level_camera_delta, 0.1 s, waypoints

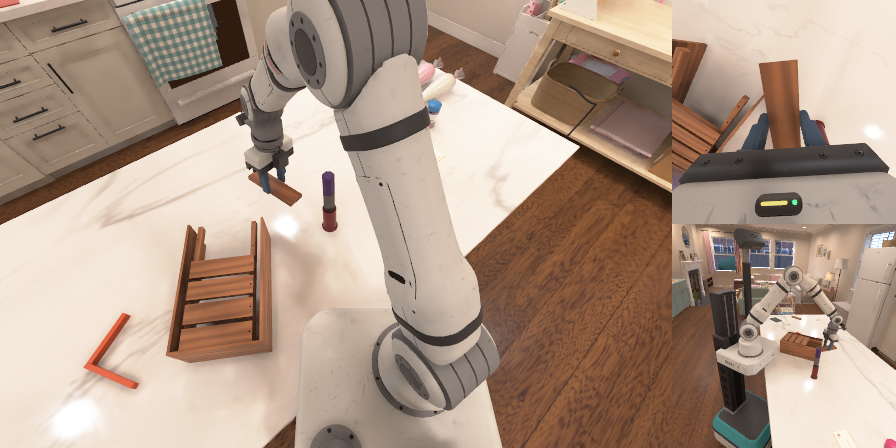R -160 582 490, -7 99 -9, 60 12 79, 43. Base. Head 0 58. Camera 759, 0 85 53, 100 0 0

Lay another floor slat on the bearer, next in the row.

R480497475499486501490
